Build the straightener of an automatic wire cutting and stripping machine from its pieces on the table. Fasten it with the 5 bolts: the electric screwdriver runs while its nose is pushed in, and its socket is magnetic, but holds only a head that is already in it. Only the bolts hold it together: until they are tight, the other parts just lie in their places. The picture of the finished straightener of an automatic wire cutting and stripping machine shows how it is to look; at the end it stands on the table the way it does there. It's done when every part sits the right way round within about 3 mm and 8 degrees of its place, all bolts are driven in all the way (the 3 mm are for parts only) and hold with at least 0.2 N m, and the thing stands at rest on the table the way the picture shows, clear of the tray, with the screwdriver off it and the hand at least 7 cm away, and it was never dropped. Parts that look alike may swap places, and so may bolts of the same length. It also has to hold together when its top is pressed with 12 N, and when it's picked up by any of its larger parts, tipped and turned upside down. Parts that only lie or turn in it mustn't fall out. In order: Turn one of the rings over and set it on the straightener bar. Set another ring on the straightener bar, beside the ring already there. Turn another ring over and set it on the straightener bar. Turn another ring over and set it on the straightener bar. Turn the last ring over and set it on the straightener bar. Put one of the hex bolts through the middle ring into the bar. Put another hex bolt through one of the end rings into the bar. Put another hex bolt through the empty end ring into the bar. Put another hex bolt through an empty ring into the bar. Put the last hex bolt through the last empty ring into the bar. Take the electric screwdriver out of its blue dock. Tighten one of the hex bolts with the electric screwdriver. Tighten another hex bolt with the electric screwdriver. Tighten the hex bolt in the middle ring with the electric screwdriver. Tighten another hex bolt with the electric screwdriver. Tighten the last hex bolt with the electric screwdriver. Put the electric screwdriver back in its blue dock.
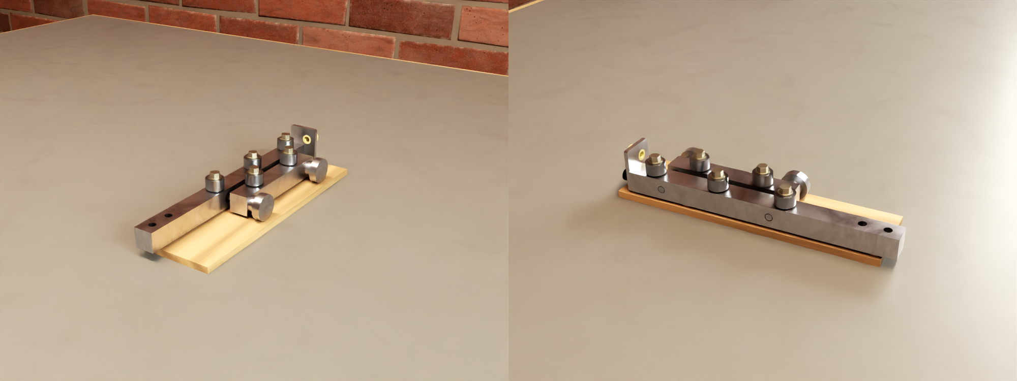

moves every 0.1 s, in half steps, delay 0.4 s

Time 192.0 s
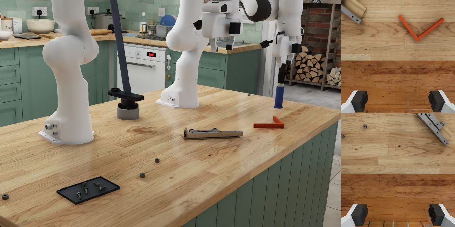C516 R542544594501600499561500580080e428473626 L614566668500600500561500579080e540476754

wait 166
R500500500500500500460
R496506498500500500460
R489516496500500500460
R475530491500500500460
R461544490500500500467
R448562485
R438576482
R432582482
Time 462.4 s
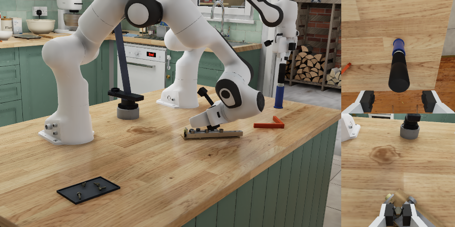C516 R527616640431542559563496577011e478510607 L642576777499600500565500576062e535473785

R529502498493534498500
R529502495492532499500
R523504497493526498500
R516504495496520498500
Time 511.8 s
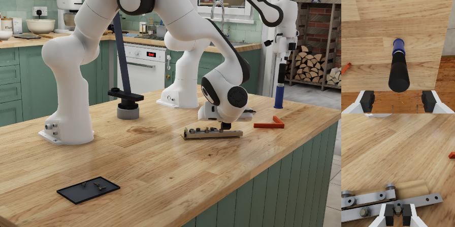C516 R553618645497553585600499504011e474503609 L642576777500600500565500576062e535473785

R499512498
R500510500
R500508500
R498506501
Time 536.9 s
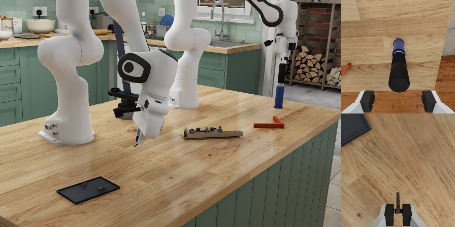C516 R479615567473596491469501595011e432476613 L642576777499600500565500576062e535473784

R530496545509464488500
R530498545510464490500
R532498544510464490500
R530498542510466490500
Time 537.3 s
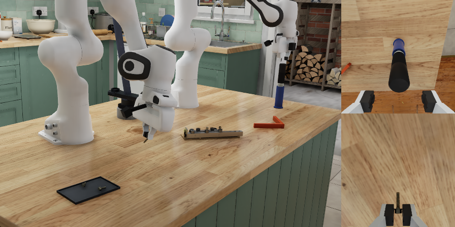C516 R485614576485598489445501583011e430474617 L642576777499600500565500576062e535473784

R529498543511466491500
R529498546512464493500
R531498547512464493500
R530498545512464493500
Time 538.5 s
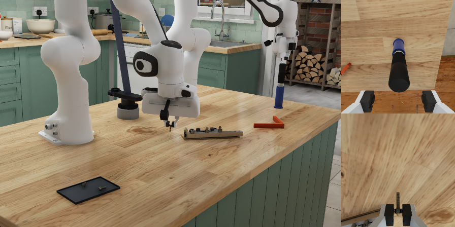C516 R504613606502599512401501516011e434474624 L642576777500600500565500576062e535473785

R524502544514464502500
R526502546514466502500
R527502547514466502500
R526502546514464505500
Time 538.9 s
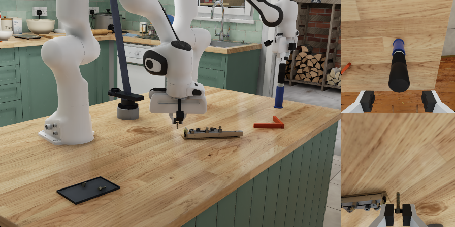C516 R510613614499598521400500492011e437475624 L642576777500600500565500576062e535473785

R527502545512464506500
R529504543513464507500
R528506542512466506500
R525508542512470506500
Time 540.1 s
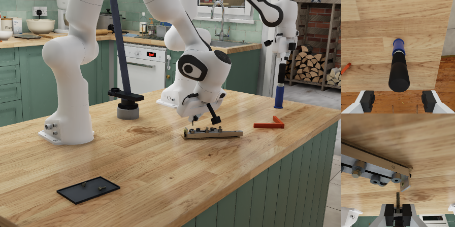C516 R525617639470590533426500433011e457485620 L642576777500600500565500576062e535473785

hold
hold
hold
hold
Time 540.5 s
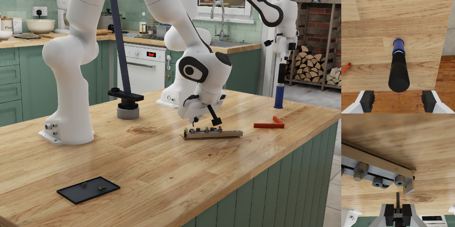C516 R525619640470589533427500432011e459486619 L642576777500600500565500576062e535473785

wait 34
R500502500
R499506498
R498512497
R498514497
R498512497
R499510498
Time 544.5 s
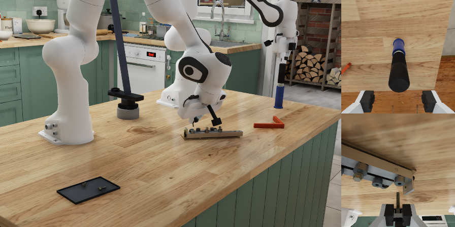C516 R525619640470589533426500432011e459487619 L642576777500600500565500576062e535473784

R500508500
R498506501
R498502504
hold
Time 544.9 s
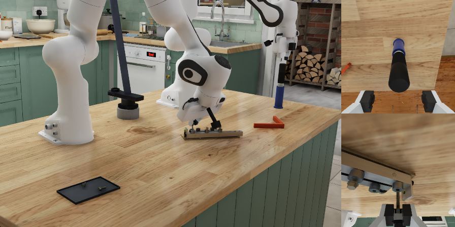C516 R525621639470589533426500432011e460487619 L642576777500600500565500576062e535473784

R500502503502500503500
R502502499510500510500
R502502496515500513500
R502500496510500510500
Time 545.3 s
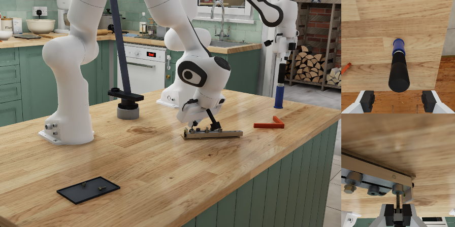C516 R524623640470589533426500432011e461488618 L642576777500600500565500576062e535473784

hold
hold
hold
hold
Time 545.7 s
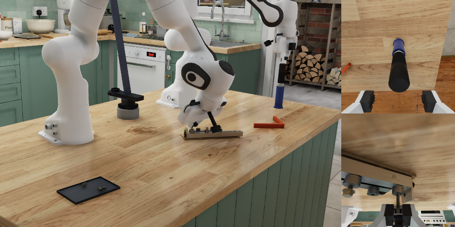C516 R524623639464585539426500432011e463490616 L642576777500600500565500576062e535473785

R502502499507500505500
R504506499514500512500
R503510498515500513500
R503510500
R501508502
R501508502
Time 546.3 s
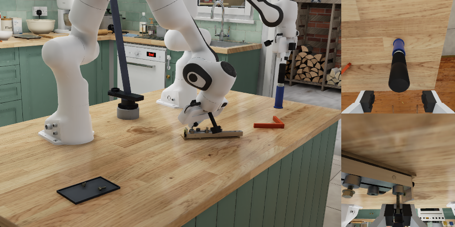C516 R525623640463584540427500432011e464491615 L642576777500600500565500576062e535473785

R500506500
hold
hold
hold
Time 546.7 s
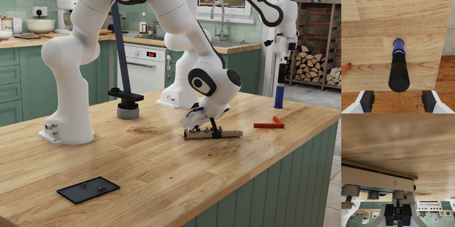C516 R525625639458578546427500432011e467495612 L642576777500600500565500576062e535473785

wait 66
R500500500500500500514
R500500500500500500504
hold
hold
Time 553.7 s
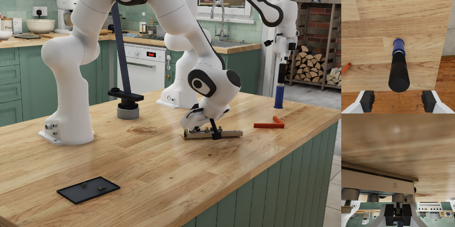C516 R525626639458578546427500432011e468495612 L642576777500600500565500576062e535473784

hold
hold
hold
hold
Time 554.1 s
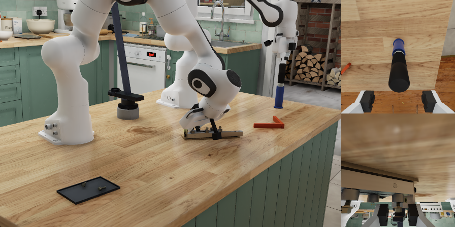C516 R525626639458578546427500432025e468495612 L642576777500600500565500576062e535473784

hold
R500492500
R497482500
R498474497
R494470492
R484470477497504500500
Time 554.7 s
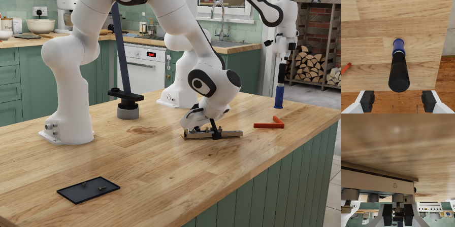C516 R525626639458578546427500432015e467495612 L642576777499600500565500576062e535473784

R472472458496508498505
R458480439495512497500
R448484427493514495500
R443488418493516495497
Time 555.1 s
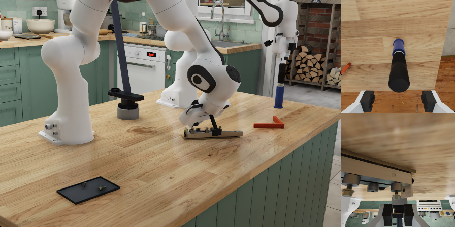C516 R524620638458579546427500432015e463491613 L642576777499600500565500576062e535473784

R442492416492518493500
R438494414491518495500
R435496414489518496500
R435498414489518496500
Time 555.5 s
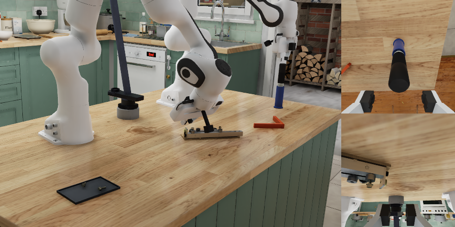C516 R515616625465582546421500439020e452484613 L642576777499600500565500576062e535473785

R436500415489516496500
R436502415489516496500
R438504414489518496500
R439504413489518496500
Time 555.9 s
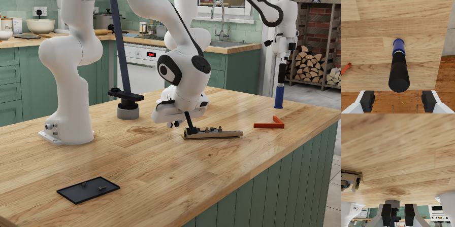C516 R502615607475586545413500451017e442479613 L642576777499600500565501576062e535473785

R441500412488518497500
R442502413489518499500
R441504414489518499500
R438506414489518499500
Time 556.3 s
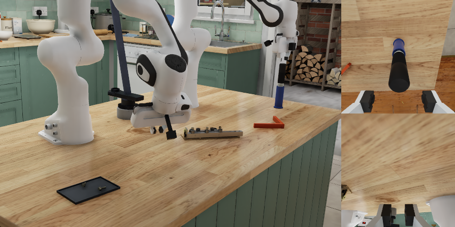C516 R490615591483589542408501461017e437477613 L642576777499600500565500576062e535473784

R438508414488518497500
R438508414489518499500
R439510416487518500500
R438510414487518500500
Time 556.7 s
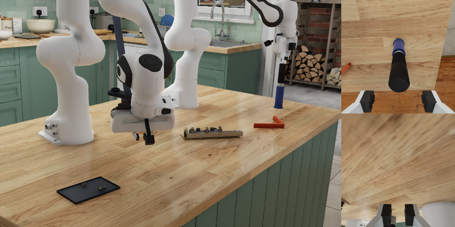C516 R477616573490593537404500473017e432476610 L642576777500600500565500576062e535473785

R436514415487518500500
R438516411487518500500
R439522413488518501500
R444524419488516501500e511522456
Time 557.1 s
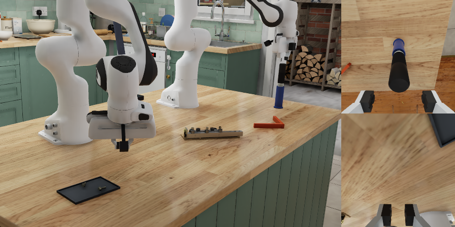C516 R462618553497596529401500488017e429478603 L642576777500600500565500576062e535473784

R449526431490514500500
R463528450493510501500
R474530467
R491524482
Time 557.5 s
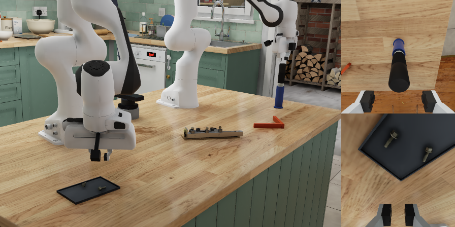C516 R451620537500597522400500499017e429480597 L642576777500600500565500576062e535473784

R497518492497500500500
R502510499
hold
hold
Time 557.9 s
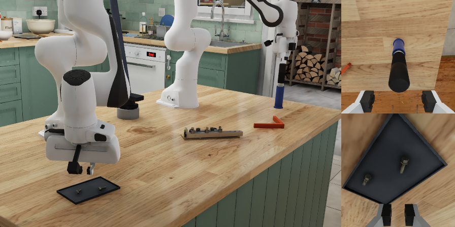C516 R442627525501598518400500507017e431486587 L642576777500600500565500576062e535473784

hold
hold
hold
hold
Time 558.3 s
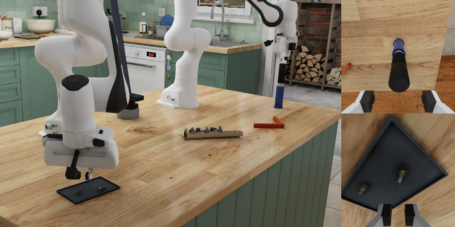C516 R442629524501599517400500507017e431487586 L642576777499600500565500576062e535473784

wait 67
R499498498500502500503
R498494491500504500500
R495490481500506500500
R494488469500512500500
R493486462500516500500
R493490465500514500500
R492498471500512500500
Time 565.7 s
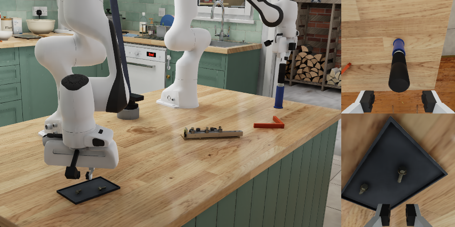C516 R442628523502599517400500509020e431486586 L642576777500600500565500576062e535473784

R494508479500510500500
R496512485500508500500
R498512491500506500500
R499512496
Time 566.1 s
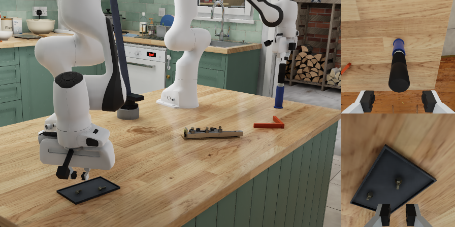C516 R440626517503599517402500517020e430487585 L642576777499600500565500576062e535473784

hold
hold
hold
hold
